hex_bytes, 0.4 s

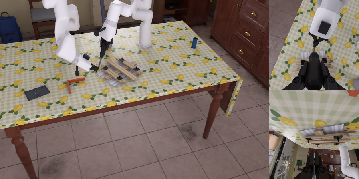R -245 1072 1468, 73 65 23, -35 6 94, 2. L -172 913 1507, -28 94 -19, -63 -4 77, 31. Camera 1961, 2 65 76, 100 -3 0

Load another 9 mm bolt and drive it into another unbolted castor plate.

7D07FB7E7800800800FFF8007FF800800800800FFF
